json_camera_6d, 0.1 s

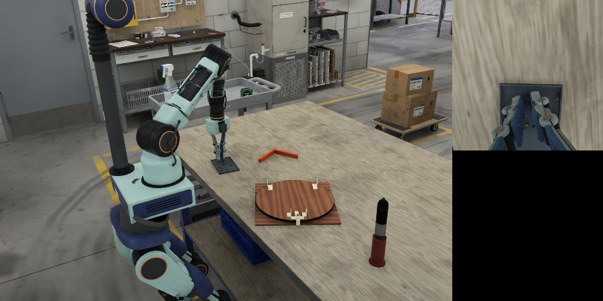R -27 20 1991, 6 91 41, 83 -28 48, 13. Base. Camera 1635, -6 -91 -41
{"arm": {"position": [-0.027, 0.020, 1.991], "rotation": [-0.552, -0.314, 0.772, 0.832, -0.276, 0.482], "gripper": 0.013}, "base": [0.000, 0.000, 0.000]}

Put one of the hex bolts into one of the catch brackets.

{"arm": {"position": [-0.026, 0.029, 1.994], "rotation": [-0.549, -0.317, 0.773, 0.833, -0.277, 0.479], "gripper": 0.013}, "base": [0.000, 0.000, 0.000]}
